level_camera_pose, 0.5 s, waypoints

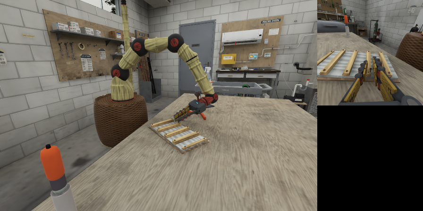R 107 323 781, -83 31 -46, -52 -12 85, 16. Base. Camera 1141, -1 29 96, 100 3 0
R527581445417531454448488585016 B500500500

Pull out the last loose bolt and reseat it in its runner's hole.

R527583446417531454448488585019
